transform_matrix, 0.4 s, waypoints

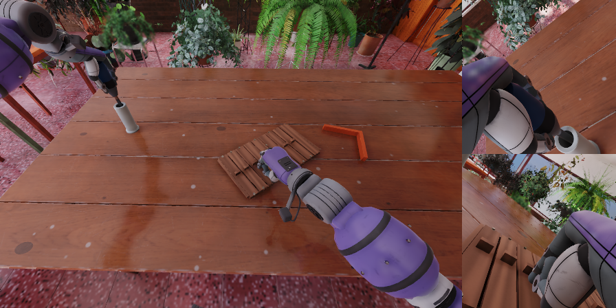R 521 32 27, 39 38 -84, 59 59 54, 0, tips 21 44 81, 18 47 124, 6 44 74, -10 40 66. L 570 541 181, 1 1 -100, -96 -26 -1, 28, tips 15 -27 123, 21 -71 125, 4 -69 125, -12 -68 122. Base. Head 17 50. Camera 179 23 479, 61 19 -77, 29 -96 0
right matrix: -0.708 0.591 0.387 0.521 0.706 0.595 0.384 0.032 -0.003 0.545 -0.839 0.027; gripper: 0.000; thumb: 0.021 0.044 0.081; index: 0.018 0.047 0.124; middle: 0.006 0.044 0.074; ring: -0.010 0.040 0.066
left matrix: 0.265 -0.964 0.006 0.570 -0.964 -0.265 0.013 0.541 -0.011 -0.009 -1.000 0.181; gripper: 0.028; thumb: 0.015 -0.027 0.123; index: 0.021 -0.071 0.125; middle: 0.004 -0.069 0.125; ring: -0.012 -0.068 0.122
base: 0.000 0.000 0.000
head: 0.298 0.874

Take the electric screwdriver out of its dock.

right matrix: -0.702 0.596 0.389 0.521 0.712 0.590 0.381 0.032 -0.003 0.545 -0.839 0.027; index: 0.017 0.048 0.125; ring: -0.010 0.041 0.066
left matrix: 0.266 -0.964 -0.007 0.569 -0.964 -0.266 0.009 0.539 -0.011 0.004 -1.000 0.243; gripper: 0.014; thumb: 0.018 -0.057 0.111; index: 0.021 -0.053 0.120; middle: 0.004 -0.062 0.123
head: 0.282 0.874
